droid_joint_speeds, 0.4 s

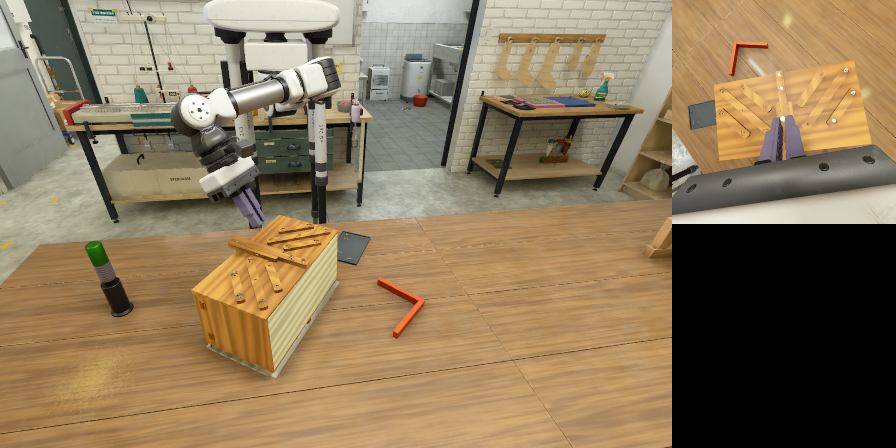R joints -23 111 100 78 -85 -96 -112, 870 -65 1018, 25 43 -87, 87 -50 1, 6. Torso joints 629. Base. Camera 1471 -6 1380, -83 14 -54, 16 99 2

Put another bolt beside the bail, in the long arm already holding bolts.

[0.29, -0.21, 0.17, -0.26, 0.23, 0.04, -0.04, 1.00, -0.002, 0.000, 0.000, 0.000]
